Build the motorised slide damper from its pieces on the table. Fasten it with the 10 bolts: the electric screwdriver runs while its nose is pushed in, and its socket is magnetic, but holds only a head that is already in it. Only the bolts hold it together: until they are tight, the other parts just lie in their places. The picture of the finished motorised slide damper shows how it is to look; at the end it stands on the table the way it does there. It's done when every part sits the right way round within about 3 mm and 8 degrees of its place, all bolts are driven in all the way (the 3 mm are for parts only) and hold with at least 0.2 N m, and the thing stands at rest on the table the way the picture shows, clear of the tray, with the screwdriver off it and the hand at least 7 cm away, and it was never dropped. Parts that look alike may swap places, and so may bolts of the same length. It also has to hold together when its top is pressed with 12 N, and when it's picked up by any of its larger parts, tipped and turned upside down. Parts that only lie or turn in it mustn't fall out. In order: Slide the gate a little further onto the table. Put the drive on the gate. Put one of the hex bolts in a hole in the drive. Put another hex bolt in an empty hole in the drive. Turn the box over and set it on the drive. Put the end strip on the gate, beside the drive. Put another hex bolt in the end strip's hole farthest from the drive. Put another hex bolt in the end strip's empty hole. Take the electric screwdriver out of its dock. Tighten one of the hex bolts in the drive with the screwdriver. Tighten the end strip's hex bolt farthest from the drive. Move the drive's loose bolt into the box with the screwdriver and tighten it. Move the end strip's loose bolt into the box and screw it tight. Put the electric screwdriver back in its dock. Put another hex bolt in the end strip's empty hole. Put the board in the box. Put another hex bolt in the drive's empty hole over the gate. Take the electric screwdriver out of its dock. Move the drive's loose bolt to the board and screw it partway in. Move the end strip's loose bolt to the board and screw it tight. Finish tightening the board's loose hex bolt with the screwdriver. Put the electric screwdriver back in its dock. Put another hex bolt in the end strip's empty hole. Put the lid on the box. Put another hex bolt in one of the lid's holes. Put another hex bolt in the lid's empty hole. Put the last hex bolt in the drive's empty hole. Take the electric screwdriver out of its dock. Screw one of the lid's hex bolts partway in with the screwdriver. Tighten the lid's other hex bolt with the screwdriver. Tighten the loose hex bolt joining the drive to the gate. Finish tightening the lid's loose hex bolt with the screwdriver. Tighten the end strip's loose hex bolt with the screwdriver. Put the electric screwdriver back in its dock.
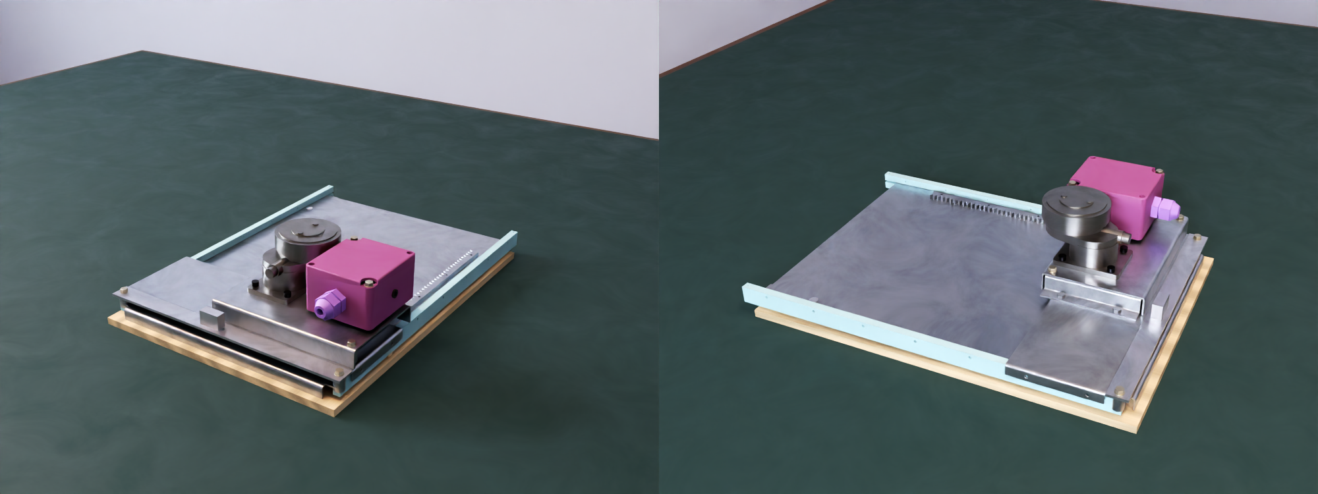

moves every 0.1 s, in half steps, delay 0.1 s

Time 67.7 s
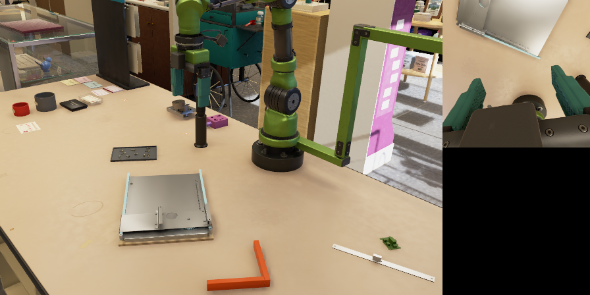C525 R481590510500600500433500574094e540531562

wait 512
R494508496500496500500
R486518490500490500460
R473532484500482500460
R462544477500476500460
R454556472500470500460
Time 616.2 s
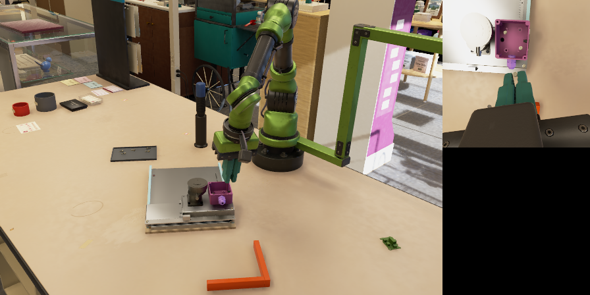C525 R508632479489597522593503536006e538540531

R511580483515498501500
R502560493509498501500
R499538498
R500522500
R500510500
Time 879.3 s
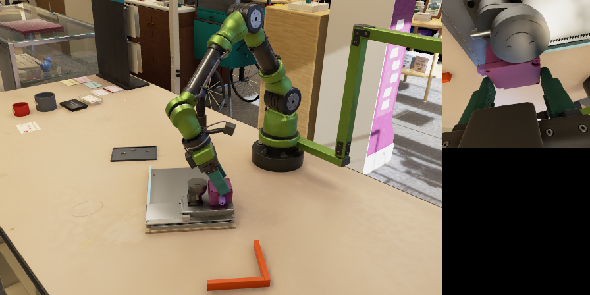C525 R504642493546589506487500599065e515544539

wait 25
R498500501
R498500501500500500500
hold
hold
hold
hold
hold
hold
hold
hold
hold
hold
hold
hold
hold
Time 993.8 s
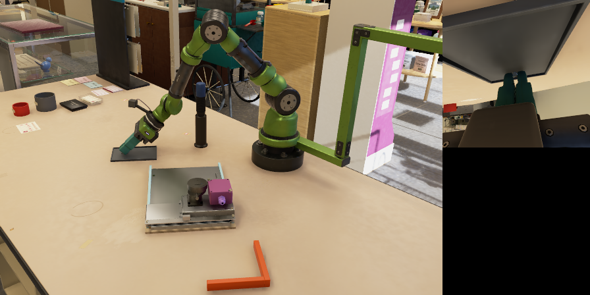C525 R420657572428569490514500401006e496552555

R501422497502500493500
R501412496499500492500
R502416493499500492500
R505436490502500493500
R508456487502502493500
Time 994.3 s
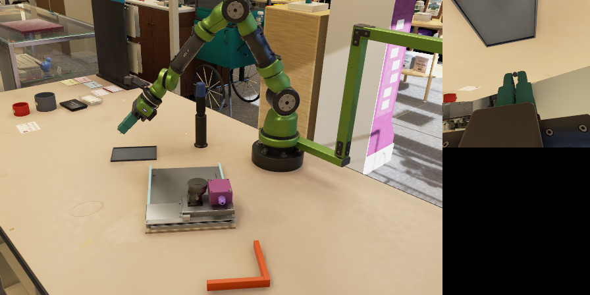C525 R420637571433573490514499401006e512539565

R511466483501500491500
R511468483501500491500
R516470478500500489500
R525470462502500482500
R535472450504502475500
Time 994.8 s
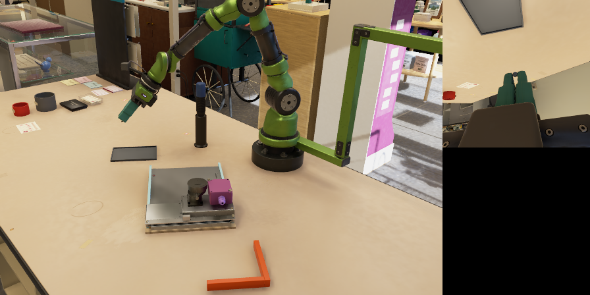C525 R423626566438578491514500401006e521535561

R539476442505502471500
R545484434503502467500
R550490425504502463500
R553492422506502462500
R555496421506500462500
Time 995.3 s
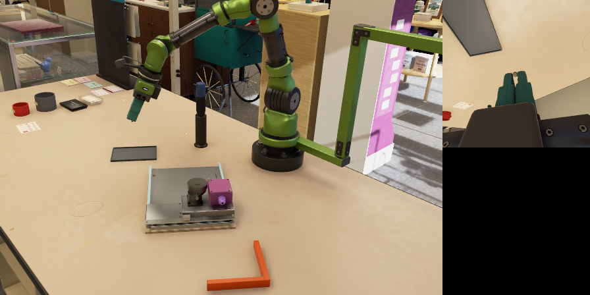C525 R435620550463593496513501401006e527535550

R556498423506500462500
R556498423504500463500
R554498424504500463500
R554500424504500463500
R556502423505500465500
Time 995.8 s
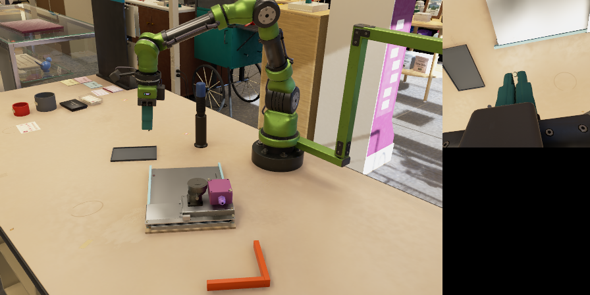C525 R451619529497600502512502401006e526539540

R556504423505500465500
R555506421506502462500
R553508422506502462500
R553516422504502463500
R549534428503500465500
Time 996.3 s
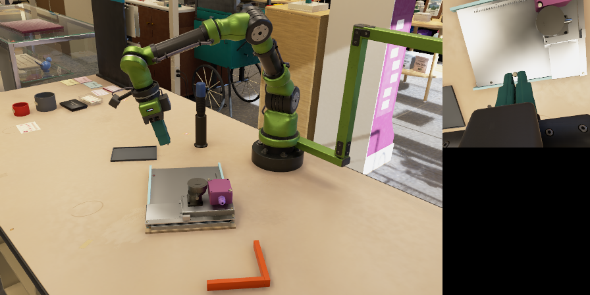C525 R466620508531595508513504401006e520547529

R539560442503500471500
R527580461503502478500
R512592481502502487500
R504588494500500494500
R502568499499500496500
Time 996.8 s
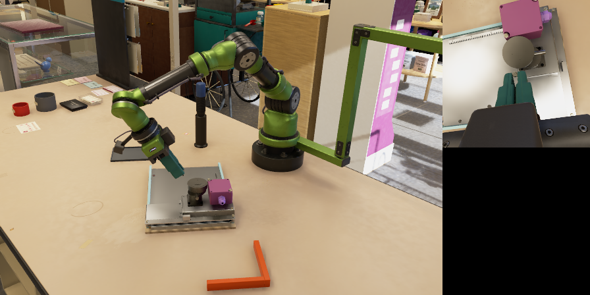C525 R475637494553584511513505401006e511562518

R502546499
R500526500
R500512500
R500504500
hold
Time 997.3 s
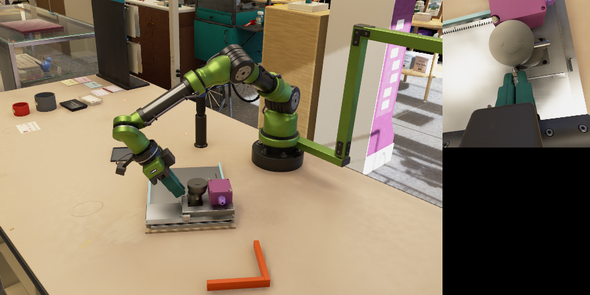C525 R476649494554583511513504401006e509567515

hold
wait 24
R498502501
R498506501
hold
R500502500
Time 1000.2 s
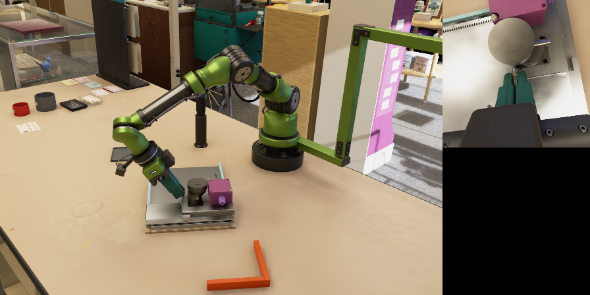C525 R476650494554583511513504401006e509568515

hold
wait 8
R500504500
R502506499
hold
hold
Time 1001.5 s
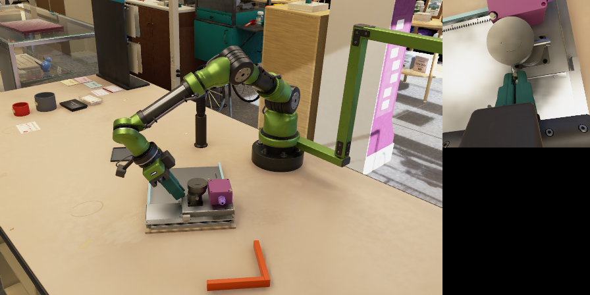C525 R476651494554583511513504401006e509568515

R500502500
hold
R500504500
hold
R500502500
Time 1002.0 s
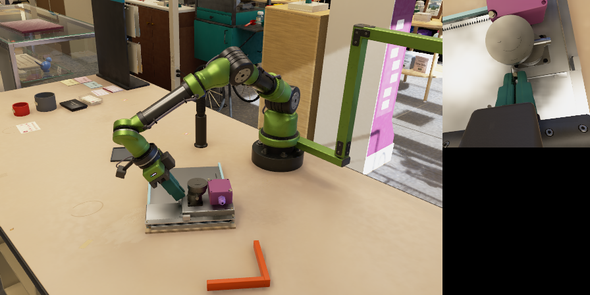C525 R476651494554583511513504401006e509569514

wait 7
R500500500500500500515
R500500500500500500504
hold
hold
hold
hold
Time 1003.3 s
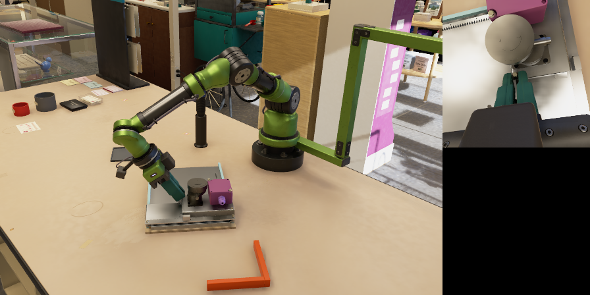C525 R476651494554583511513504401016e509569514

hold
hold
hold
hold
hold
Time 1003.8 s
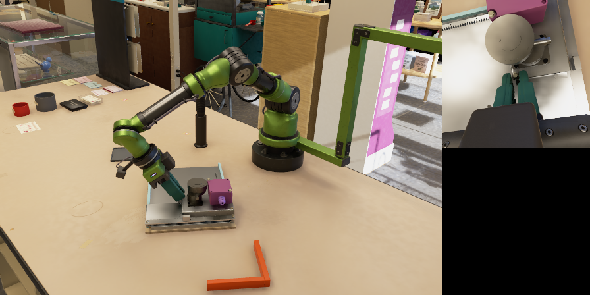C525 R476651494554583511513504401010e509569514

hold
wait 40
R500492500
R500480500
R500460500
R501438502501502502500
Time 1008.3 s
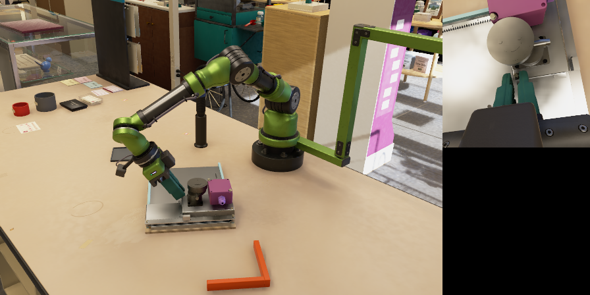C525 R476649494554583511513504401010e509568515

R501442502
R501472502e516500490
R498494501502500499500e517520471
Re517526469
Re517526471
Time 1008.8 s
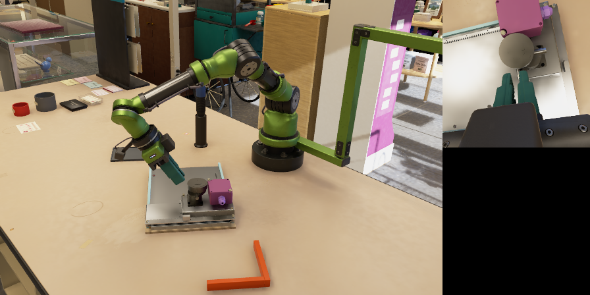C525 R476639494553584511512505401010e513565514

Re517526471
Re516528473
R501496502500500500540e514524478
R503460501501502502540
R505420502503504503540
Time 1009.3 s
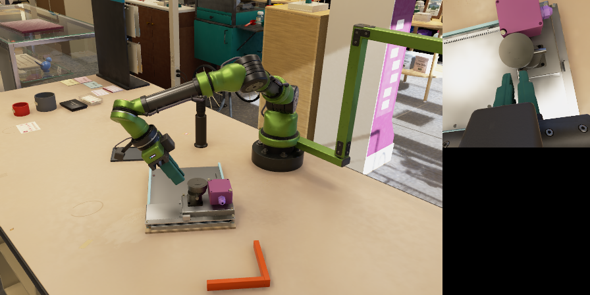C525 R476639494553584511512505401010e518572507

R511404513504508505540
R519408529505512507532
R529424551508514510500
R534442568510518511500
R539458582511522513500
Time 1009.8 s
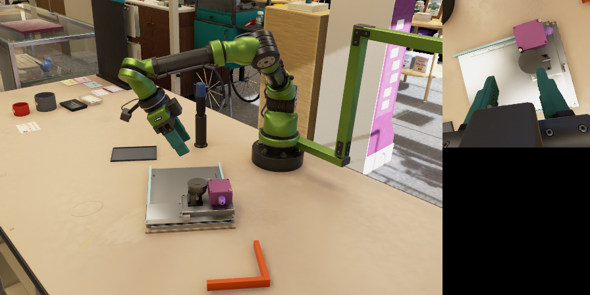C525 R480616501548587509503509400056e527556515

R541470587509522514500e572462524
R539476592509524514500
R534480596510526516500
R528482598510526516500e552498499
R526484599510526516500e538526468
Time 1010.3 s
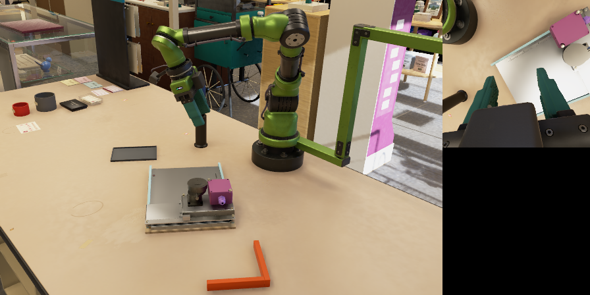C525 R490607525537593506478515404056e546546522

R520484601510528516500e517540452
R514486601508530516500e492544452
R508486603508530516500
R505486604508530516500
R494488604506532517500
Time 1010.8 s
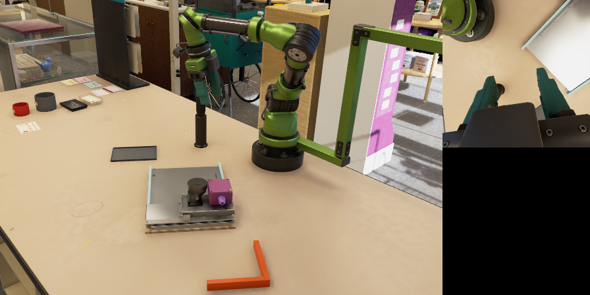C525 R494603553524597503450515415056e548553513

R485490603504532518500
R479490603504532518500
R472488601504532518500
R466488597501532516500
R466490590501530516500e438480553
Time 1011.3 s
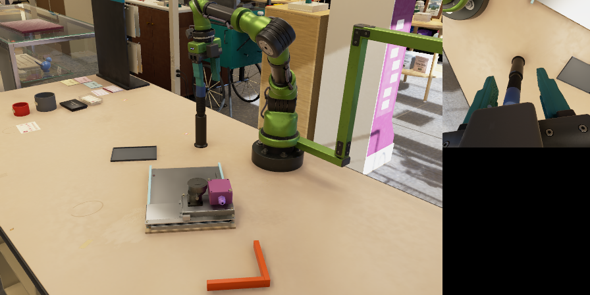C525 R490600581508600501425507434056e531551519

R475506562502520512500
R484524527502508506500
R492522507
R497508503
hold
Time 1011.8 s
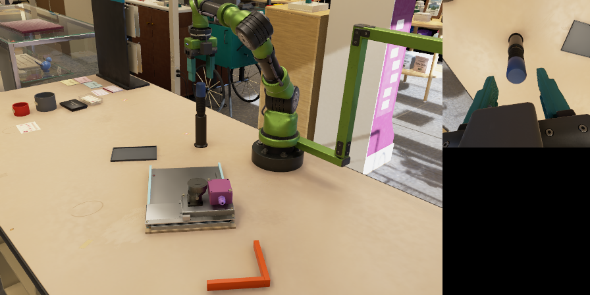C525 R484602594500600500415500447056e520549526

hold
hold
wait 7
R500500500500502500490
R500512500
R500530500
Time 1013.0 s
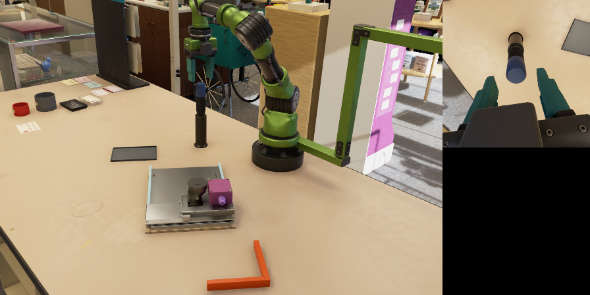C525 R484602594500600500415500447056e520549526

R500546500
R501554502
R501556502
R500554500
R500546500e486510496
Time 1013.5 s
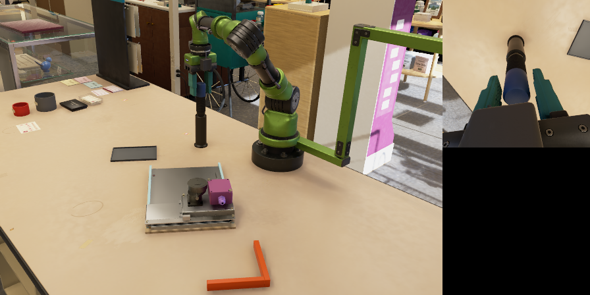C525 R484616594500600500415500447046e515554524

R500532500
R500518500
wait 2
R500498500500500500460
R499500498500500500460
R500500500500500500460
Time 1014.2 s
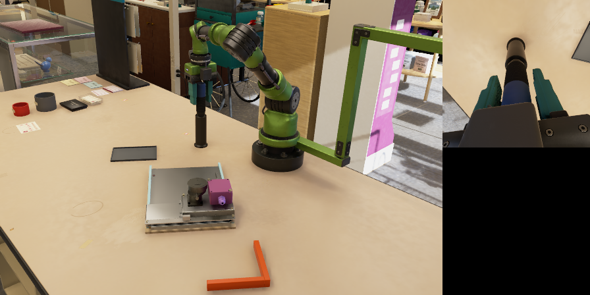C525 R484622594500600500415500447046e513556523

R500500500
hold
R498500501500500500490
R498500501498500501490
R498500501499500503490
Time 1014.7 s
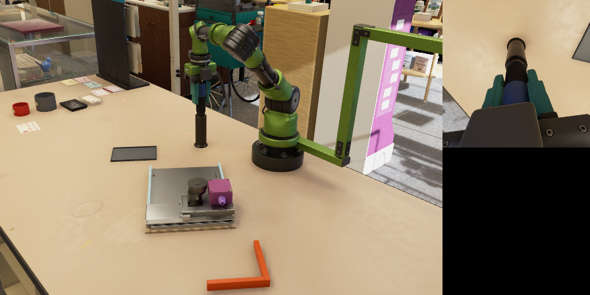C525 R484622594501600500415501447032e513556523

R499500498501500502500
hold
hold
R498500501
hold
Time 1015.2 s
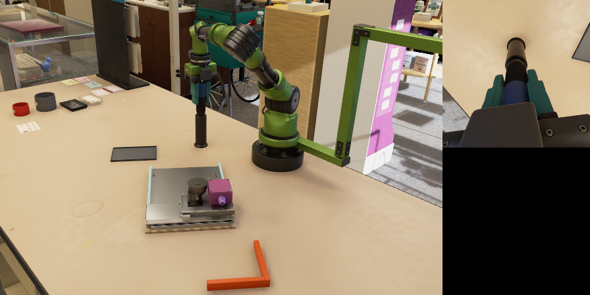C525 R484622594500600501415501447032e513556523

hold
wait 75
R500498500
R500490500
R500478500
R500456500
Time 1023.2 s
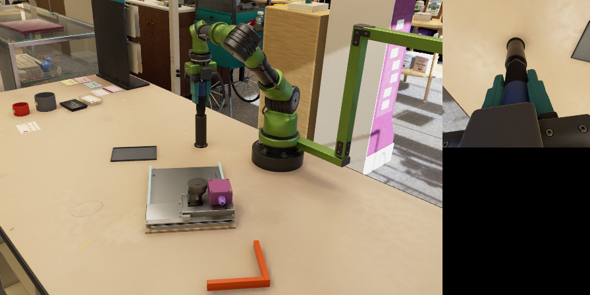C525 R484621594500600500415500447032e513556523

R497434499
R498414501
R500402500500498500500
R500400500500496500500
R497402499500492500500e539460533
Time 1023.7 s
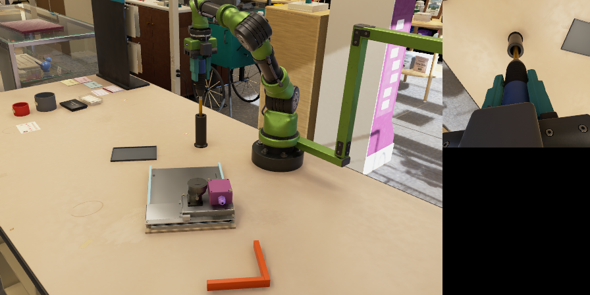C525 R483599594500600501416500446032e520550526

R487410486500474500500
R472418469500456500500
R461430450500444500500
R454440434498438501500
R448448425498434501500e532476538
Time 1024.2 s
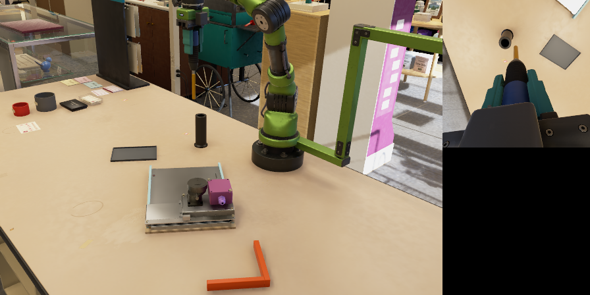C525 R477577586500600501440501420032e531540534

R446456419500432500500
R449464416500432500500
R453468413498432501500
R456472410498430501500
R459476406500428500500
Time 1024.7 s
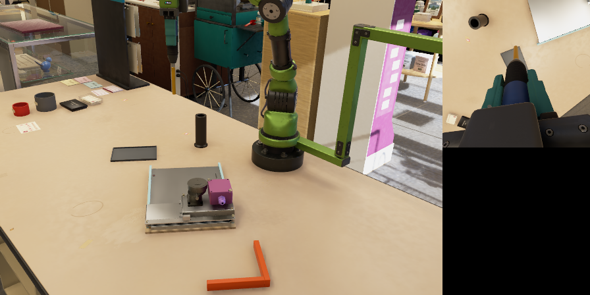C525 R464566562500600500502500400032e535535544

R466478402500428500500
R473482399498426501500
R483486398498424501500
R494492396500424500500
R507496400500424500500
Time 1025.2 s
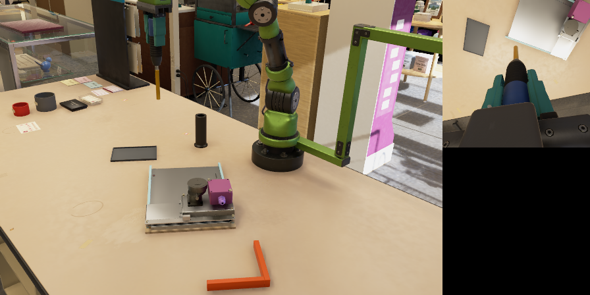C525 R457561534500600500567500426032e527537543

R521500404498424501500
R537504411498424501500
R551508415500422500500
R563512419500422500500
R571516424499424498500
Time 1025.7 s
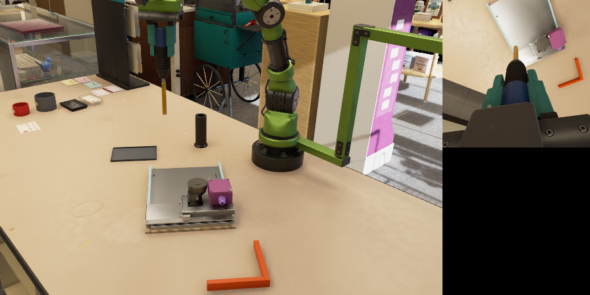C525 R467562509499600500600501492032e529538540

R576520433499426498500
R580522443500428500500
R585528451500428500500
R587536457500430500500
R585546464499432498500
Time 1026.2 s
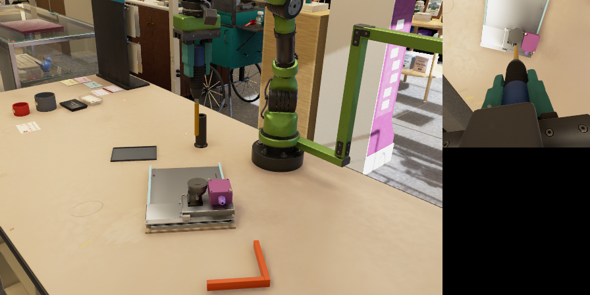C525 R489570493499600500581501559032e541534545

R582556469499434498500
R571566478500438500500
R554570485500446500500
R532560493502464499500
R512542498502482499500
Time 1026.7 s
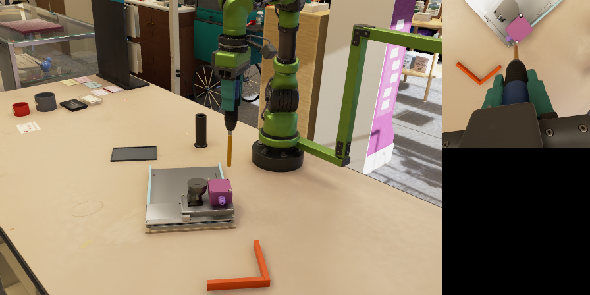C525 R508587486499600500536500593032e545531555

R503520501
hold
R498498501
R498498501500500500500
hold
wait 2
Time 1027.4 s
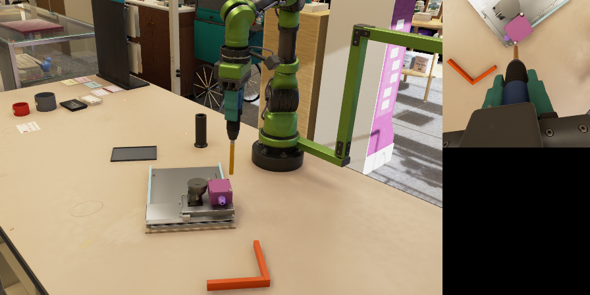C525 R508591487500600500531500595032e545531555

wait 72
R500504500500492500500
R498512501500480500500
R498514501499474498500
R500510500499472498500
R499508498500470500500
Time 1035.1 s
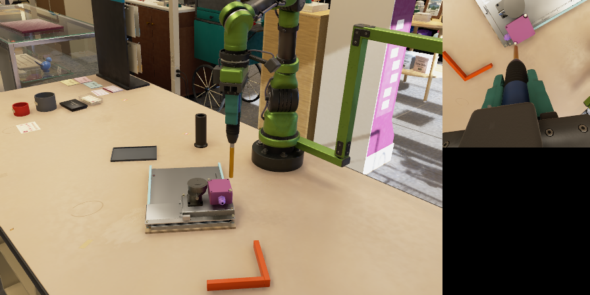C525 R508594487500600500516500599032e545531555

R497508499500468500500
R498512501500470500500
R500516500500474500500
R502520499500482500500
R500524500
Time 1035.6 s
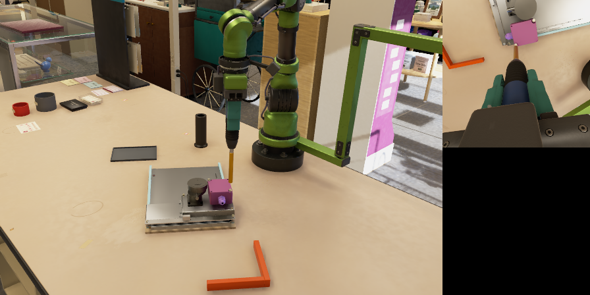C525 R508598486500600500489500599032e545531554

R498518501
R500510500
R500504500
hold
hold
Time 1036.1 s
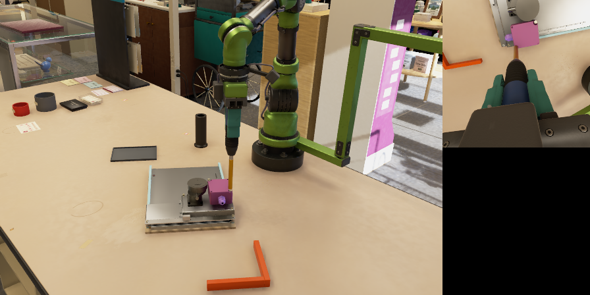C525 R508602487500600500488500599032e545531554

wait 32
R500500500
hold
hold
hold
hold
hold
hold
hold
hold
hold
hold
R500500500
R500504500
R500506500
R500504500
hold
hold
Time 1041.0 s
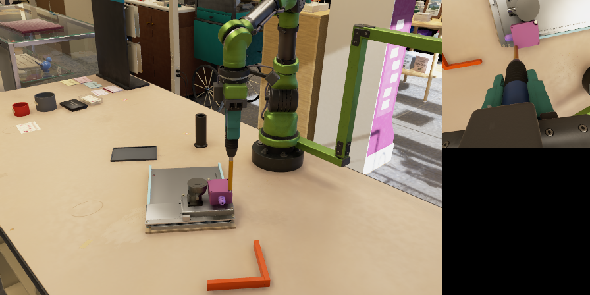C525 R508603487500600500488500599032e545532553

hold
hold
hold
hold
hold
hold
